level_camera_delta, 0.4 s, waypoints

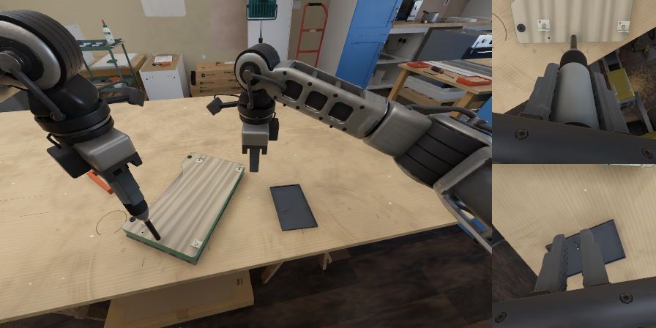R 19 298 332, 0 100 0, 6 0 100, 14. L -200 250 209, 2 100 0, 83 -2 -56, 32. Base. Head 4 42. Camera 457, 0 67 74, 100 0 0

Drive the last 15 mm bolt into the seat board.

R500499500500500500500 L498503500500500501468 B500500500 E499500
